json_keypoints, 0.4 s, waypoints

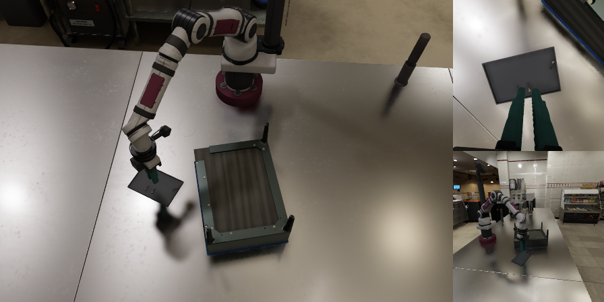R 430 -230 73, 0 0 -100, 65 76 0, 11. Camera 981 36 1108, -54 -5 -84, -8 100 0
{"arm": {"points": [430.5, -229.9, 193.4, 420.2, -241.3, 73.4, 440.3, -218.0, 73.4]}}

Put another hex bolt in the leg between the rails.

{"arm": {"points": [438.2, -244.1, 200.8, 432.2, -258.7, 80.9, 444.2, -230.4, 80.8]}}
